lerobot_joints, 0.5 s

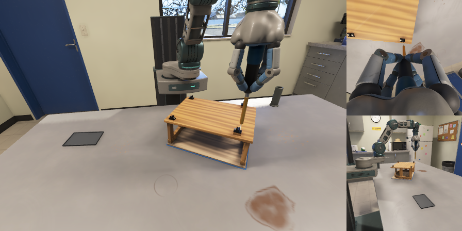R joints -22 16 27 67 -8 83 -4, 663 117 306, 5 2 -100, 96 28 5, 16, tips 0 -17 154, 17 0 155, 0 18 155, -17 0 155. Torso joints 582. Base. Camera 1024 -125 448, -86 10 -51, 14 99 -4
{"j1.pos": -21.6, "j2.pos": 16.4, "j3.pos": 27.1, "j4.pos": 66.9, "j5.pos": -7.9, "j6.pos": 83.3, "j7.pos": -3.7, "grip.pos": 10, "thumb_x.pos": 0.0, "thumb_y.pos": -17.3, "thumb_z.pos": 154.2, "index_x.pos": 17.1, "index_y.pos": 0.0, "index_z.pos": 154.6, "middle_x.pos": 0.0, "middle_y.pos": 17.6, "middle_z.pos": 154.7, "ring_x.pos": -16.9, "ring_y.pos": 0.0, "ring_z.pos": 154.6, "t1.pos": 582.2, "forward.pos": 0.0, "left.pos": 0.0, "turn_left.pos": 0.0}

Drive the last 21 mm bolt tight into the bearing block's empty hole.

{"j1.pos": -23.9, "j2.pos": 16.8, "j3.pos": 24.5, "j4.pos": 71.9, "j5.pos": -2.8, "j6.pos": 80.9, "j7.pos": -7.0, "grip.pos": 1, "thumb_x.pos": 0.0, "thumb_y.pos": 0.8, "thumb_z.pos": 144.2, "index_x.pos": -10.9, "index_y.pos": 1.0, "index_z.pos": 135.6, "middle_x.pos": 2.0, "middle_y.pos": -16.4, "middle_z.pos": 127.7, "ring_x.pos": 14.0, "ring_y.pos": 0.5, "ring_z.pos": 132.7, "t1.pos": 582.3, "forward.pos": 0.1, "left.pos": -0.1, "turn_left.pos": 0.0}
